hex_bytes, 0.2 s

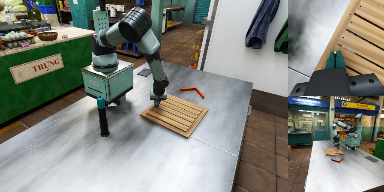R 95 608 881, -1 93 36, 100 0 3, 6. Camera 649, 1 53 85, 100 -2 0

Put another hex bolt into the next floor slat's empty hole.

7F97FD7E1800800800C6A
